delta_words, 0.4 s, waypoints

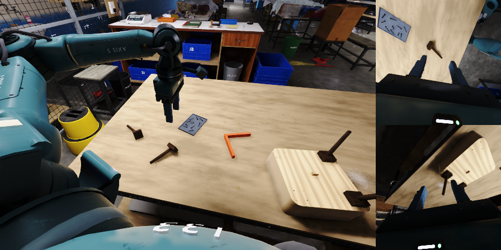R 452 323 84, 28 90 33, -76 0 65, 60. L -48 305 398, 0 100 0, -25 0 -97, 56. Base. Head 34 42. Camera 562, 0 67 74, 100 0 0

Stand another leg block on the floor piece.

R right 0 tipaway 0 L right 0 tipright 1 B471570501
